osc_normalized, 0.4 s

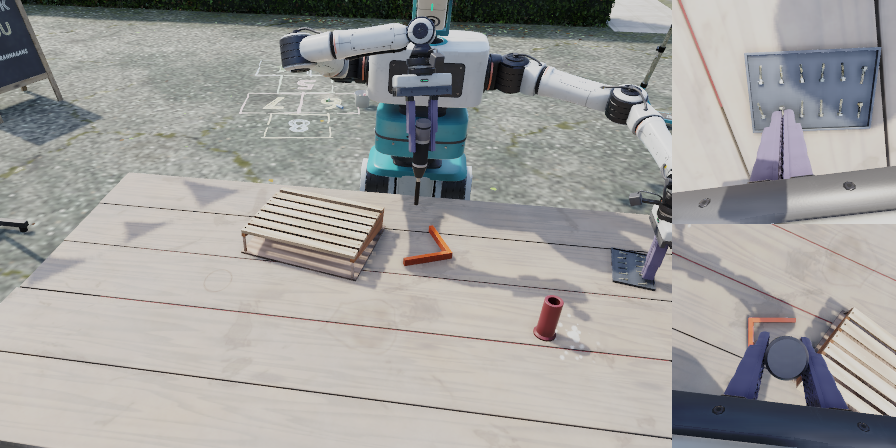R 439 2 302, 33 10 -94, 27 -96 -1, 36. L 480 584 22, 0 0 -100, -99 11 0, 2. Base. Camera 1634 -20 875, -82 -13 -56, -15 99 0

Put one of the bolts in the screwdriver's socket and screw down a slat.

[0.000, 0.000, 0.000, 0.000, 0.000, 0.000, 0.68, -0.028, -0.317, 0.217, -0.206, 0.013, 0.019, 1.00, 0.000, 0.000, 0.000]
